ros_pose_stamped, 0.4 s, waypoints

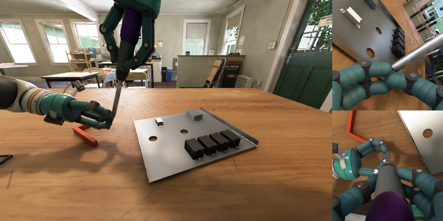R 475 91 231, -8 33 -94, -14 -94 -32, 19, tips 0 -19 145, 12 19 147, -12 17 146. L 467 137 86, 9 -94 -34, -60 -32 74, 0, tips 0 6 129, 12 -3 130, -12 -3 130. Base. Head 0 24. Camera 195 0 234, 91 0 -41, 0 -100 0
right_pose: {position: {x: 0.4749, y: 0.0912, z: 0.2306}, orientation: {x: -0.983, y: 0.064, z: 0.052, w: 0.167}}
right_gripper: {position: 0.0192}
right_thumb: {thumb_x: 0.0000, thumb_y: -0.0185, thumb_z: 0.1450}
right_index: {index_x: 0.0115, index_y: 0.0188, index_z: 0.1466}
right_middle: {middle_x: -0.0115, middle_y: 0.0168, middle_z: 0.1463}
left_pose: {position: {x: 0.4674, y: 0.1365, z: 0.0855}, orientation: {x: 0.784, y: -0.233, z: 0.215, w: 0.534}}
left_gripper: {position: 0.0000}
left_thumb: {thumb_x: 0.0000, thumb_y: 0.0058, thumb_z: 0.1288}
left_index: {index_x: 0.0115, index_y: -0.0035, index_z: 0.1302}
left_middle: {middle_x: -0.0115, middle_y: -0.0032, middle_z: 0.1300}
base: {forward: 0.0000, left: 0.0000, turn_left: 0.000}
head: {pan: 0.000, tilt: 0.420}

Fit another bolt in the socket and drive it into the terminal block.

right_pose: {position: {x: 0.4747, y: 0.0913, z: 0.2319}, orientation: {x: -0.982, y: 0.064, z: 0.052, w: 0.168}}
right_gripper: {position: 0.0046}
right_thumb: {thumb_x: 0.0000, thumb_y: 0.0119, thumb_z: 0.1285}
right_index: {index_x: 0.0115, index_y: -0.0076, index_z: 0.1355}
right_middle: {middle_x: -0.0115, middle_y: -0.0080, middle_z: 0.1354}
left_pose: {position: {x: 0.4669, y: 0.1415, z: 0.0707}, orientation: {x: 0.784, y: -0.233, z: 0.215, w: 0.533}}
left_thumb: {thumb_x: 0.0000, thumb_y: 0.0065, thumb_z: 0.1289}
left_index: {index_x: 0.0115, index_y: -0.0041, index_z: 0.1304}
left_middle: {middle_x: -0.0115, middle_y: -0.0033, middle_z: 0.1295}
head: {pan: 0.000, tilt: 0.422}
